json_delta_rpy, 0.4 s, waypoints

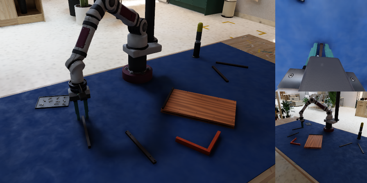R 214 -402 14, 0 0 -100, 23 97 0, 24. Camera 1036 -634 653, -72 45 -53, 52 85 1

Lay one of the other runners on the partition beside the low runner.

{"arm": {"position": {"x": -0.2, "y": 0.5, "z": 1.1}, "rotation": {"roll": 0.0, "pitch": -0.3, "yaw": 0.4}, "grip": 0.00}}
